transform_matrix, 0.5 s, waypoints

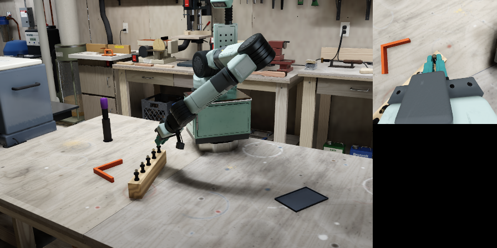R 158 -282 109, -66 -31 -69, -46 89 3, 11. Camera 1541 -449 627, -93 19 -31, 21 98 -3
matrix: -0.601 -0.458 -0.655 0.158 -0.334 0.889 -0.314 -0.282 0.726 0.030 -0.687 0.109; gripper: 0.011

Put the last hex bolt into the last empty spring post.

matrix: -0.602 -0.458 -0.654 0.157 -0.334 0.888 -0.315 -0.284 0.725 0.029 -0.688 0.100; gripper: 0.000
